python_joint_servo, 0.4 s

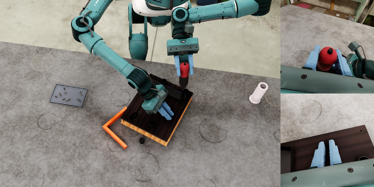R joints 86 33 -96 77 -80 37 -17, 627 -67 826, 40 57 -72, 82 -57 0, 11. L joints 105 14 -97 105 -143 85 90, 557 -16 1011, 91 -2 -41, -5 -100 -8, 34. Torso joints 270. Base. Camera 1154 -239 1830, -54 6 -84, 10 100 0
right.servo_j([1.494, 0.573, -1.681, 1.346, -1.398, 0.652, -0.294])
right.gripper.move(0.011)
left.servo_j([1.835, 0.244, -1.684, 1.834, -2.500, 1.490, 1.573])
left.gripper.move(0.034)
torso.move(0.270)
base.move(0.000, 0.000, 0.000)

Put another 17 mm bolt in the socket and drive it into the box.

right.servo_j([1.467, 0.549, -1.694, 1.308, -1.401, 0.653, -0.310])
left.servo_j([1.834, 0.245, -1.680, 1.824, -2.487, 1.483, 1.563])
left.gripper.move(0.010)
torso.move(0.269)
